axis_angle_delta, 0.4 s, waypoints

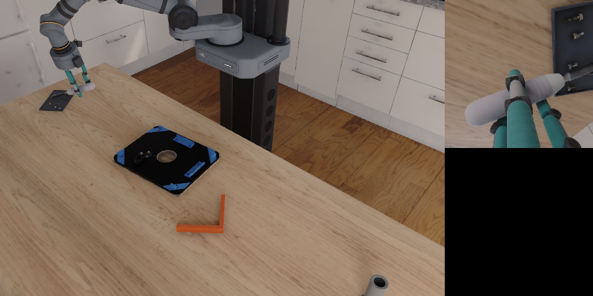R 490 -398 813, -19 -9 -98, 92 -36 -15, 45. Base. Camera 1131 963 1651, -57 -52 -64, -67 74 0

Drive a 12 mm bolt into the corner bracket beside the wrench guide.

position: 0.3 -0.4 -0.1; rotation: -0.93 -0.06 -0.37 0.1; gripper: 3.0
